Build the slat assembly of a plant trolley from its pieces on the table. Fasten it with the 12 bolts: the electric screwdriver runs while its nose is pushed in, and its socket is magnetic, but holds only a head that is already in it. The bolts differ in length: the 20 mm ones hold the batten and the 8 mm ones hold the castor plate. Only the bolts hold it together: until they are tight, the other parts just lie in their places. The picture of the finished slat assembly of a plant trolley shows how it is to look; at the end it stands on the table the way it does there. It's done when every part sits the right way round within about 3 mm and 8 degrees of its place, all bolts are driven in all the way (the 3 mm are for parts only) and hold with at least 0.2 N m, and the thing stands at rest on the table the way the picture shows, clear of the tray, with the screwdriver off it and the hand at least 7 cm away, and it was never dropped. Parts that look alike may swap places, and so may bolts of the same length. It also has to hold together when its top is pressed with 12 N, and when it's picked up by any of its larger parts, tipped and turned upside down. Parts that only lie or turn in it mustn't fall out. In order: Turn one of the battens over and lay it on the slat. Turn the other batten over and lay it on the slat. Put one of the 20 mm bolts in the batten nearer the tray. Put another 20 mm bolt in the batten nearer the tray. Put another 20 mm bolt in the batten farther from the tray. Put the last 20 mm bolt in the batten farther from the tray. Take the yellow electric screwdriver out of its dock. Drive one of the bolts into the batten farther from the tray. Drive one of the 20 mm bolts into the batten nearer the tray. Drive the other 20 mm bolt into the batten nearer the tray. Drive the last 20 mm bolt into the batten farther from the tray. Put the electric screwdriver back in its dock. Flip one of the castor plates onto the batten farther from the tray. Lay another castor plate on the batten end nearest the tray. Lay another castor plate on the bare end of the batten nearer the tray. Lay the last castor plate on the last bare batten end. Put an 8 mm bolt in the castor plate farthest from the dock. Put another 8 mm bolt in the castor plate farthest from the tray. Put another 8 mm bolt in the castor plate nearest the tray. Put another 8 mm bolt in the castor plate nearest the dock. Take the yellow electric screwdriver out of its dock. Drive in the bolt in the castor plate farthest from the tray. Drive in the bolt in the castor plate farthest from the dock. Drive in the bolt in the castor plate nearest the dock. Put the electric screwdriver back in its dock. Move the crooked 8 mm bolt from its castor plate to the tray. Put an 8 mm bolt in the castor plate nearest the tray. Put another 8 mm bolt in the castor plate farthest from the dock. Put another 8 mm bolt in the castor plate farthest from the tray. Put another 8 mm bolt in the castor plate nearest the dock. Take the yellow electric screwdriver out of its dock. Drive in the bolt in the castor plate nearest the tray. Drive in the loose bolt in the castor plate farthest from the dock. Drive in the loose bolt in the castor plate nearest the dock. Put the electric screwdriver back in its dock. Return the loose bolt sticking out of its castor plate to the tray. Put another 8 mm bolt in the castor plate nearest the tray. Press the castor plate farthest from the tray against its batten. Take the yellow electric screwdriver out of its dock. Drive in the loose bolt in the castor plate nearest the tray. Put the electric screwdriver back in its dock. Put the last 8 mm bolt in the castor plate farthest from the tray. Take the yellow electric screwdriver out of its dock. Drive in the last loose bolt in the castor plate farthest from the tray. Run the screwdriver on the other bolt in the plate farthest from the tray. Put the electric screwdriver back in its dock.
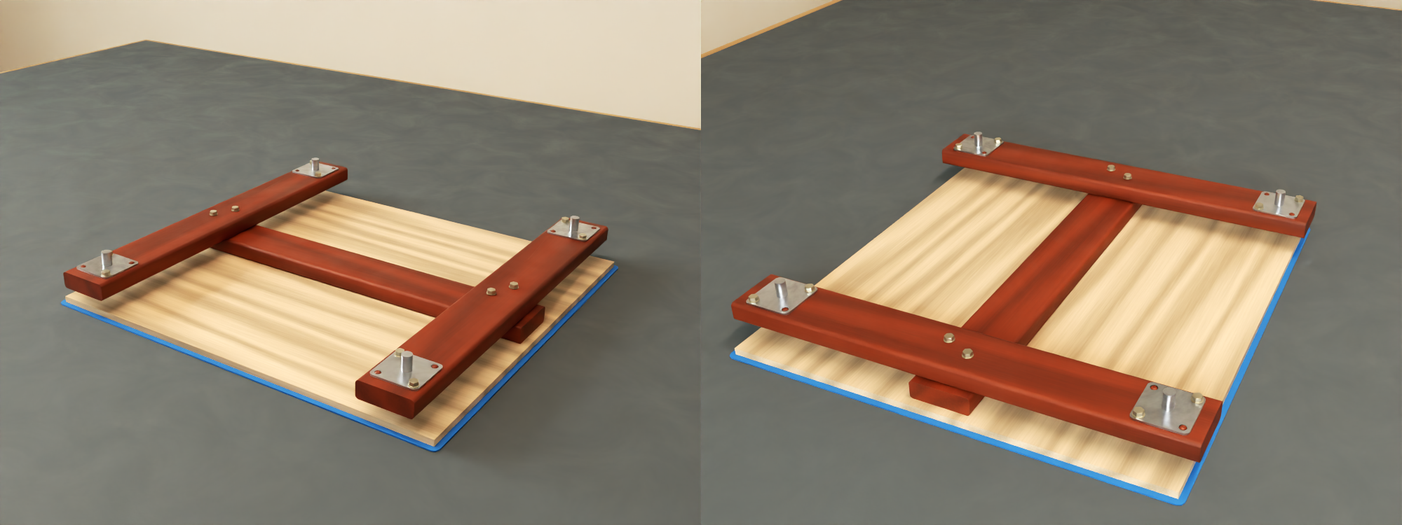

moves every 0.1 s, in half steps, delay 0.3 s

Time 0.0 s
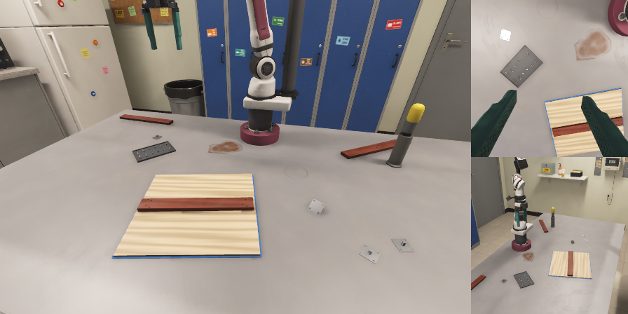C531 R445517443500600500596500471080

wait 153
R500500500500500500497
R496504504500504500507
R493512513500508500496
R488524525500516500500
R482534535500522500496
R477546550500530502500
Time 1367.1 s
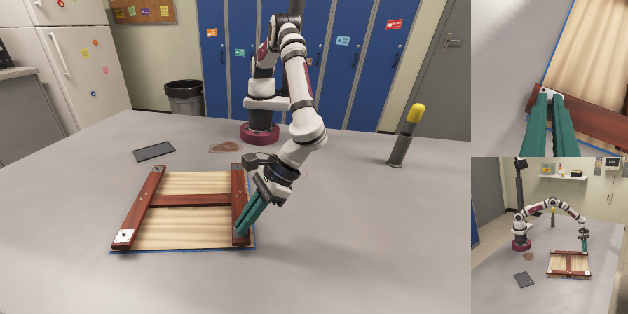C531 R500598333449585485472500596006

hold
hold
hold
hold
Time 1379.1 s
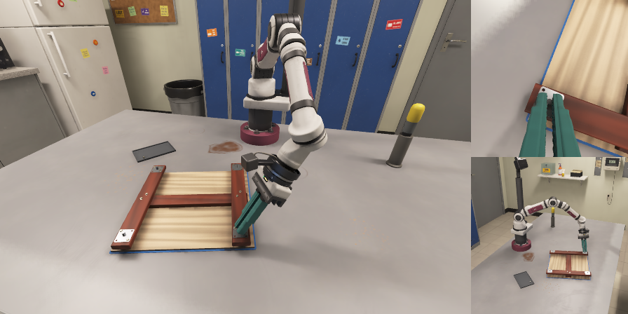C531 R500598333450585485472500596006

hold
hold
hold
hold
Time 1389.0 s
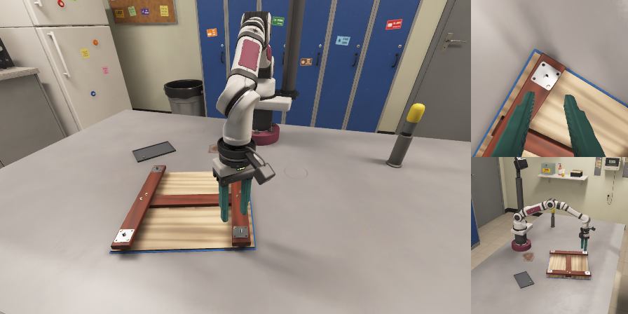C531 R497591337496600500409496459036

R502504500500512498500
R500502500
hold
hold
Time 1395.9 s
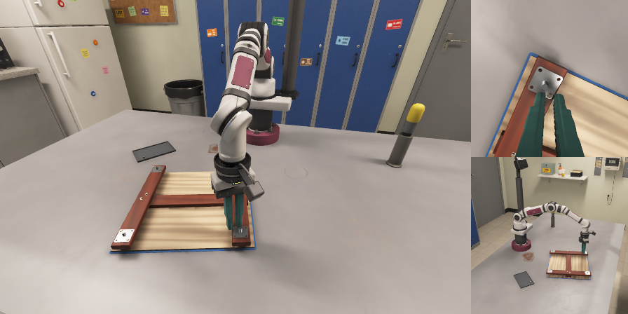C531 R497599337500600501406500465010

hold
R500502500
hold
R498502500
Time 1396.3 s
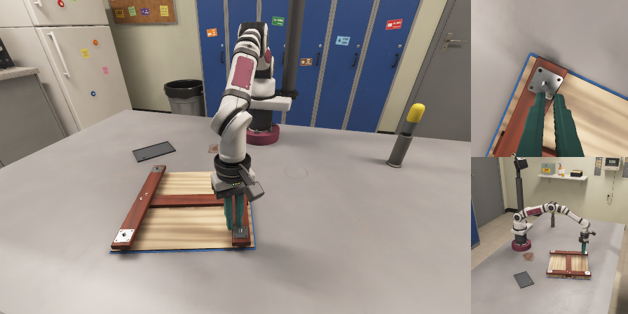C531 R497599337500600501406500465010

hold
R500500500
hold
hold
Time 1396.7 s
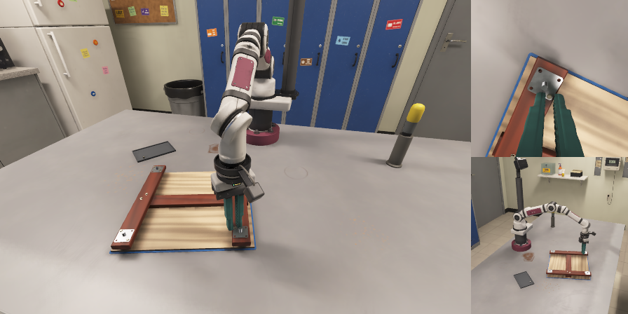C531 R497600337500600501406500465010

hold
hold
hold
hold
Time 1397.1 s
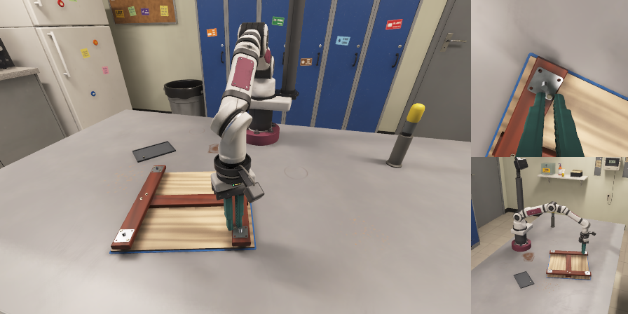C531 R497600337500600501406500465010

hold
hold
hold
hold
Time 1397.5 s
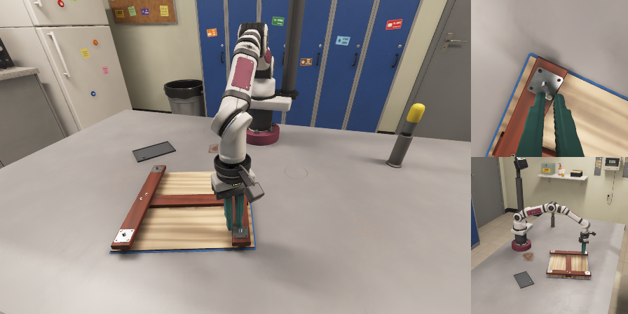C531 R497600337500600501406500465010

hold
hold
hold
hold
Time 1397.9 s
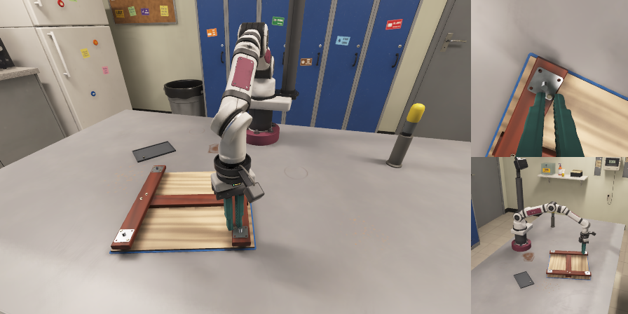C531 R497600337500600501406500465010

hold
R500500500500500500490
hold
hold
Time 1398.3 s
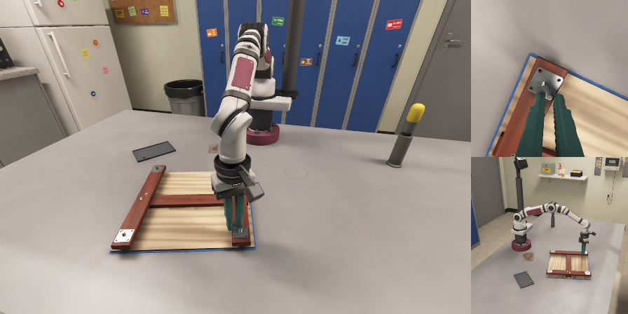C531 R497600337500600501406500465010

hold
hold
hold
hold
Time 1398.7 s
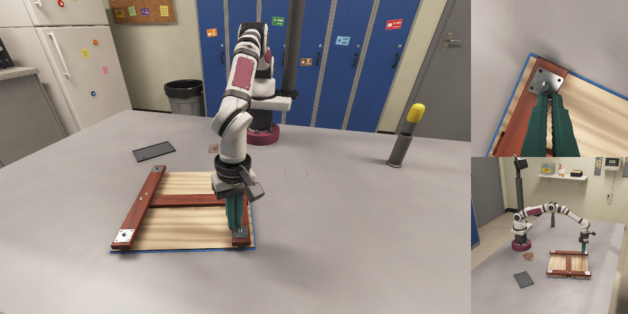C531 R497600337500600501407500464005

hold
R500500500500500500500
hold
hold
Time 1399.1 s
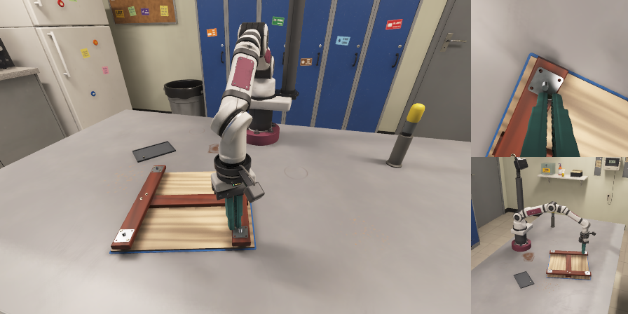C531 R497600337500600501407500464005

hold
R500500500500498500500
R500500500500494500500
R500500500500490500500
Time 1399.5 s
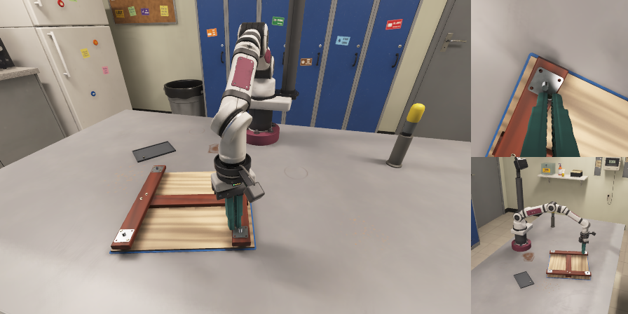C531 R497600337500600501407500464005

R498500500500486500500
R498500500500482500500
R498500498500480500500
R498500498500480500500
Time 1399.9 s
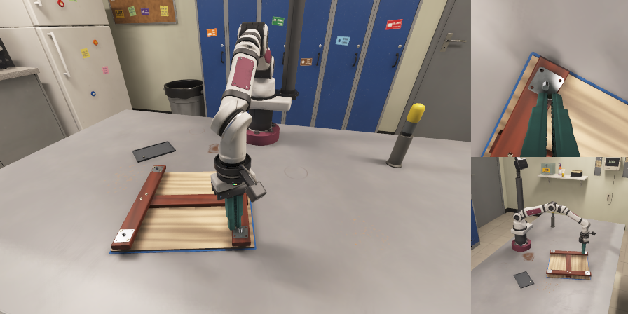C531 R497600337500600501409500459005

R498500498500482500500
R498500498500482500500
R498500498500480500500
R498500498498482502500
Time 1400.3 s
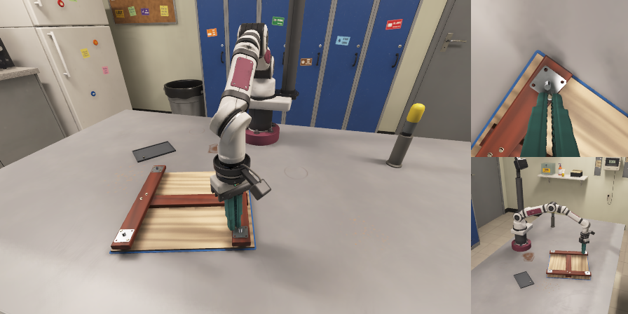C531 R497600337500600501415501447005

R500500498498486502500
R500500498500492500500
R500500498500496500500
hold
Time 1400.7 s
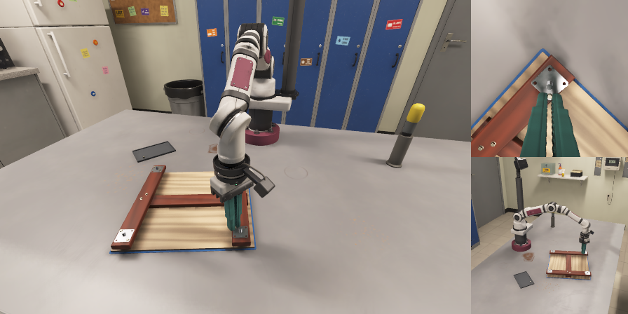C531 R497600337500600501423500436005

hold
hold
hold
hold
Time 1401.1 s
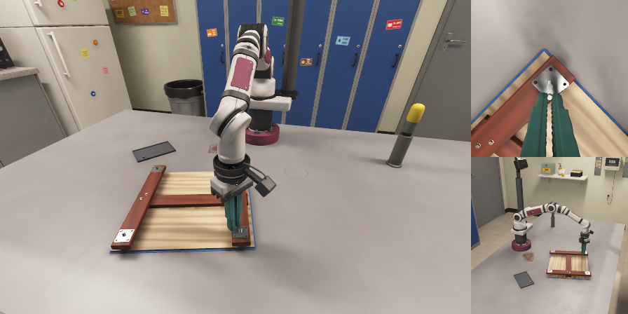C531 R497600337500600501424500435005

hold
hold
hold
hold
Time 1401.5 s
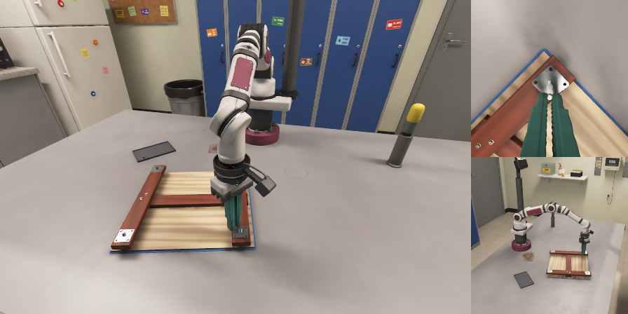C531 R497600337500600501424500435005

hold
hold
hold
hold
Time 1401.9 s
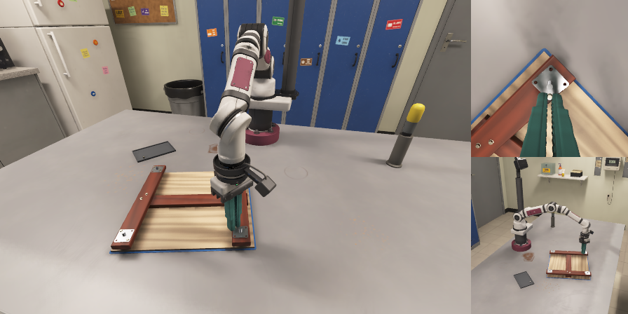C531 R497600337500600501424500435005

hold
hold
hold
hold
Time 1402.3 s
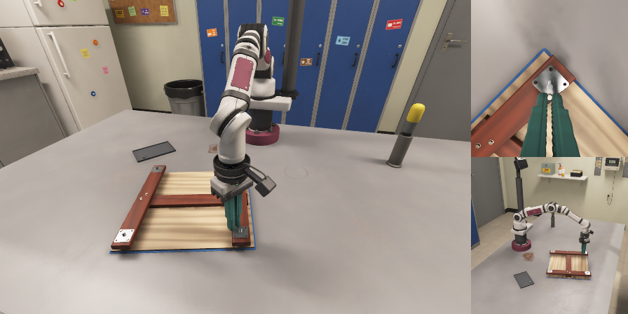C531 R497600337500600501424500434005

hold
hold
hold
hold
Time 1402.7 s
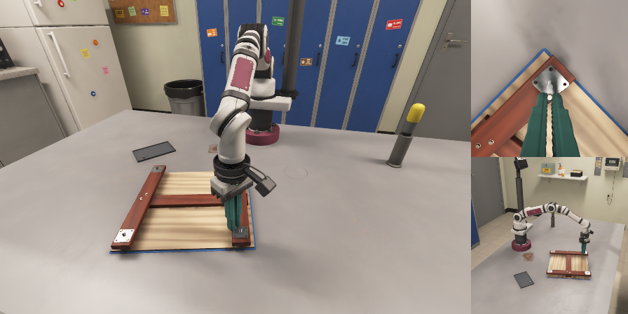C531 R497600337500600501424500434005

hold
hold
hold
hold
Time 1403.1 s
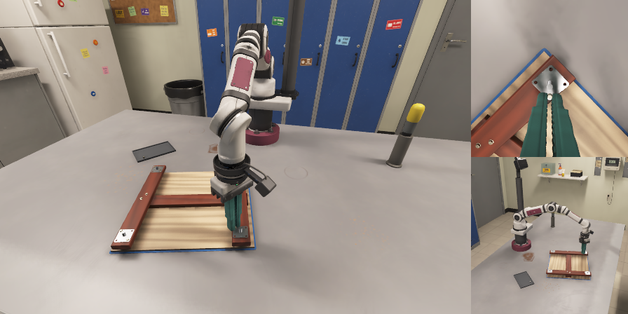C531 R497600337500600501424500434005

hold
hold
hold
hold
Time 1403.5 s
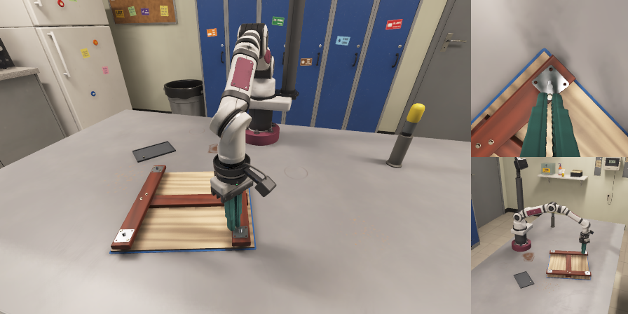C531 R497600337500600501424500434005

hold
hold
hold
hold
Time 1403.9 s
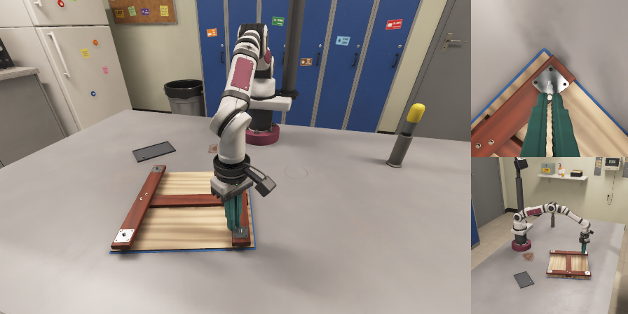C531 R497600337500600501424500434005

hold
hold
hold
hold
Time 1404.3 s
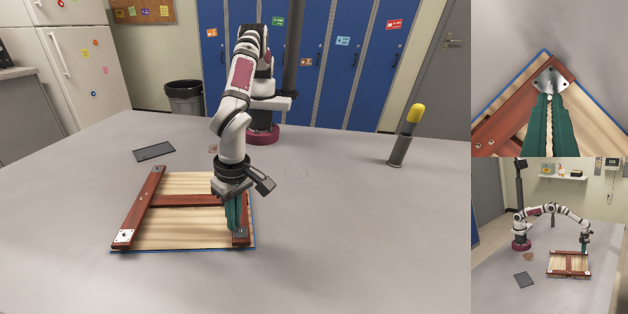C531 R497600337500600501424500435005

hold
hold
hold
hold
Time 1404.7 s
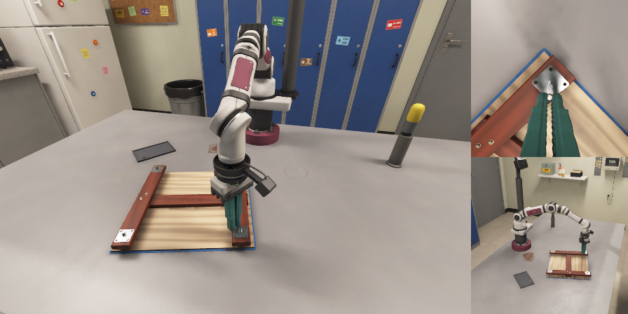C531 R497600337500600501424500435005

hold
hold
hold
hold
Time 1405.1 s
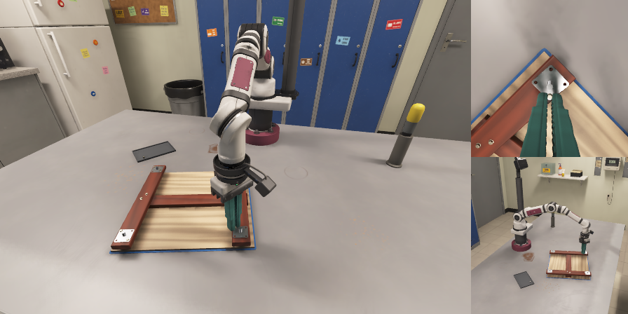C531 R497600337500600501424500434005

hold
hold
hold
R500500498500494500500
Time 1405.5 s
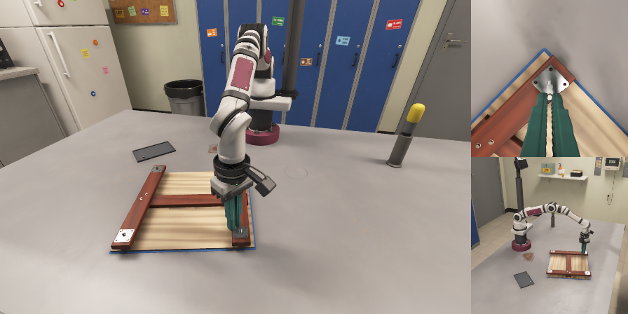C531 R497600337500600501424500435005

R498500498500486500500
R498500498498476500500
R498500498498464500500
R498500498500460500500
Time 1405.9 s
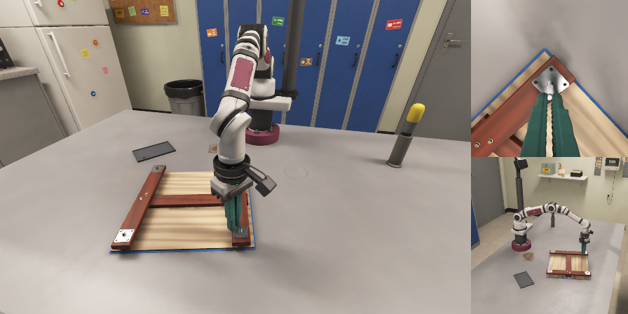C531 R497600337500600501428501431005

R498502498500466500500
R500502500500478500500
R500500500500490500500
hold
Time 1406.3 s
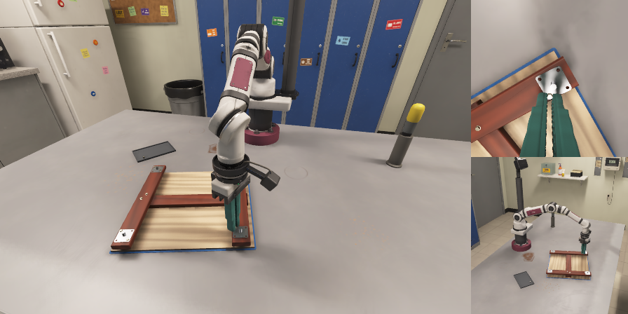C531 R497600337500600501445501416005

hold
hold
hold
hold
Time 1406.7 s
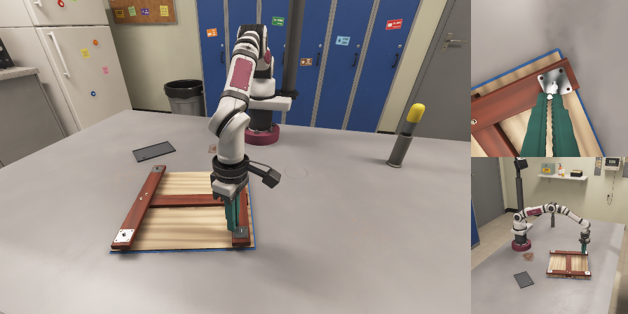C531 R497600337500600501451501413005

hold
hold
hold
hold
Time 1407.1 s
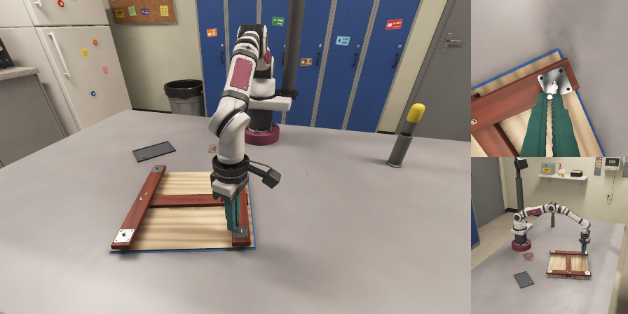C531 R497600337500600501451501413005

hold
hold
hold
hold
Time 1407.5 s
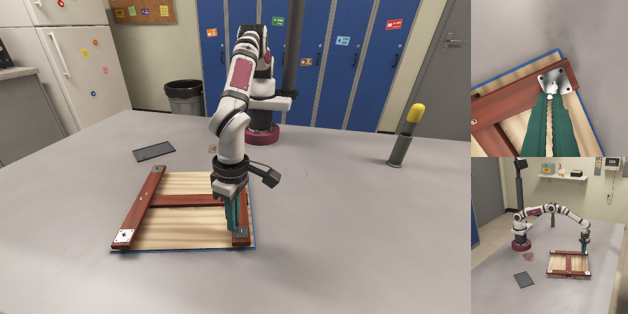C531 R497600337500600501451501413005

hold
hold
hold
hold
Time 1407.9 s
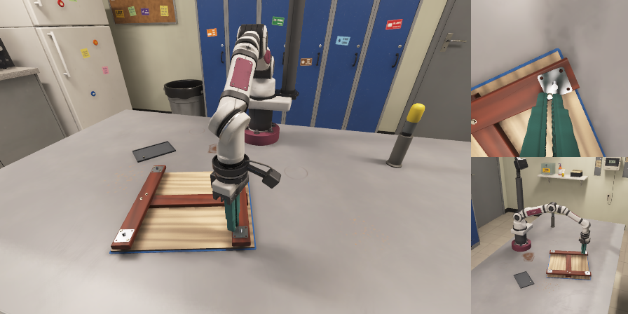C531 R497600337500600501451501413005

hold
hold
R500500500500492500500
R500500498500482500500
